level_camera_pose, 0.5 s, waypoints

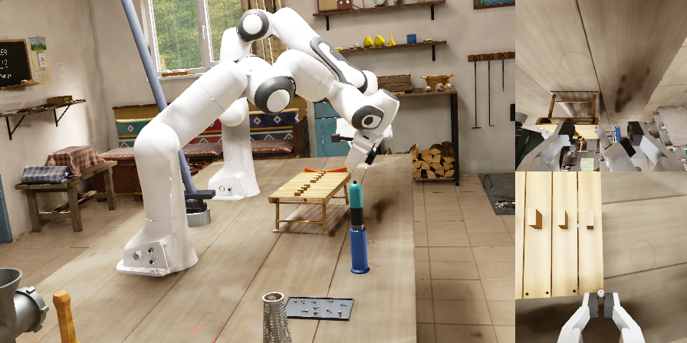R 276 445 1942, -44 85 28, 40 -9 91, 6. L 344 415 2100, -16 91 -39, 93 0 -38, 60. Camera 579, -2 22 98, 100 9 0
R569611736456585528540491591006 L586604775484591461593500462060

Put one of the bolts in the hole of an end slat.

R569613735456585528540491591000
